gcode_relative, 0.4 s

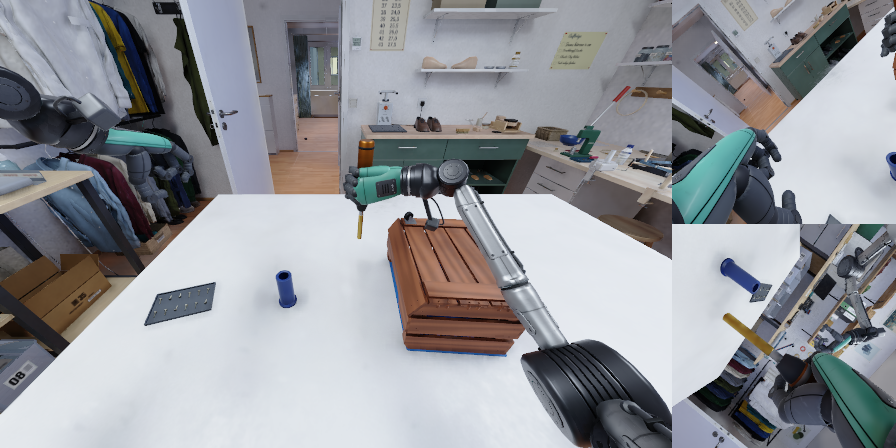R 676 -31 1049, 85 50 -15, -52 84 -14, 0, tips 35 63 103, 20 37 68, 5 35 69, -9 32 65, -22 30 62. L 571 307 1082, 16 -5 -99, -95 25 -17, 25, tips 16 -19 107, 16 -75 108, 7 -44 74, -10 -40 66, -21 -39 60. Base. Head 0 23. Camera 175 0 1266, 84 0 -55, 0 -100 0

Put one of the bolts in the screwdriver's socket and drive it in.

T1 G91 G1 X-1.0 Y-0.1 Z1.2 A-0.2 B-0.3 C0.0 S0.0
T2 G91 G1 X-0.6 Y-0.1 Z0.0 A-0.1 B-0.4 C0.0 S24.7
